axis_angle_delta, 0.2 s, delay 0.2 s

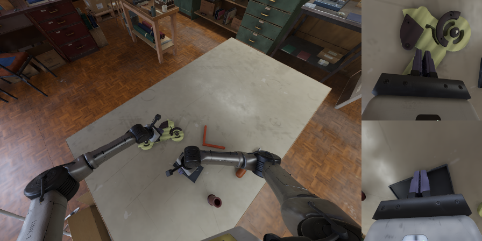R 290 -44 21, -16 31 -94, 91 42 -2, 2. L 536 26 37, 26 -52 -81, -90 -44 0, 6. Base. Head -16 62. Camera 222 -18 733, 45 -13 -88, -27 -96 0

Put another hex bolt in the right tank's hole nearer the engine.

right position: -0.1 0.0 -0.2; rotation: -0.11 0.97 -0.20 0.2; gripper: 0.0
left rotation: 0.24 0.97 0.02 0.1; gripper: 2.1
base: 0.0 0.0 0.0
